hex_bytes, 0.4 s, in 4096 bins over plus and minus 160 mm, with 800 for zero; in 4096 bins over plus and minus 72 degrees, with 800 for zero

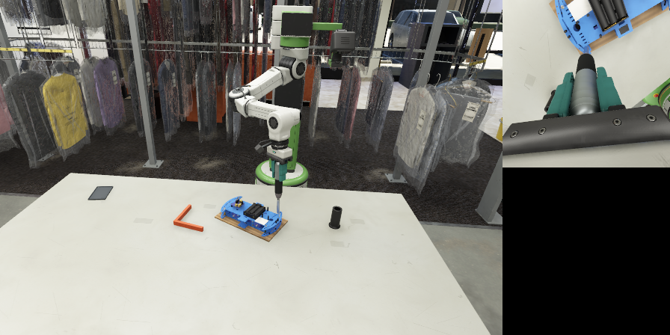R 121 593 1068, 4 100 -6, -60 7 80, 32. Base. Camera 810, 1 46 89, 100 -2 0

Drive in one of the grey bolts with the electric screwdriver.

801805847804803800FFF800800800
